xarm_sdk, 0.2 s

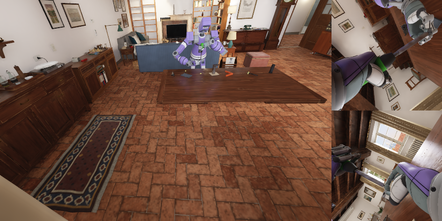R 540 -45 960, 19 94 27, 97 -21 8, 0, tips 18 41 106, 19 53 107, 6 45 63, -10 43 57. L 597 -72 1117, 95 -26 -15, 29 95 14, 0, tips 17 -40 124, 17 -47 124, 6 -40 74, -10 -39 71. Base. Camera 2536 -361 1571, -80 -9 -59, -7 100 -5
right.set_servo_cartesian([539.8, -45.4, 959.7, 16.9, -73.4, -118.7])
right.set_gripper_position(0)
right.move_thumb(18.3, 41.0, 105.6)
right.move_index(19.4, 53.2, 107.2)
right.move_middle(6.4, 44.9, 63.2)
right.move_ring(-10.1, 42.8, 56.6)
left.set_servo_cartesian([596.8, -71.6, 1117.1, 136.7, 78.0, 120.5])
left.set_gripper_position(0)
left.move_thumb(17.3, -39.5, 123.8)
left.move_index(17.5, -46.8, 124.2)
left.move_middle(6.1, -40.3, 74.0)
left.move_ring(-10.0, -39.0, 70.6)
base.move(0.0, 0.0, 0.0)

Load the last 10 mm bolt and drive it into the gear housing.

right.set_servo_cartesian([539.3, -45.2, 961.3, 17.0, -73.4, -118.8])
right.move_thumb(18.5, 44.3, 104.0)
right.move_index(19.8, 50.6, 105.8)
right.move_middle(6.4, 44.2, 64.0)
right.move_ring(-10.1, 42.9, 56.6)
left.set_servo_cartesian([596.5, -71.6, 1117.6, 137.5, 77.9, 121.3])
left.move_thumb(21.9, -67.3, 110.3)
left.move_index(22.6, -21.7, 109.8)
left.move_middle(6.5, -40.9, 70.1)
left.move_ring(-9.9, -39.7, 66.1)
base.move(0.0, 0.2, 0.0)
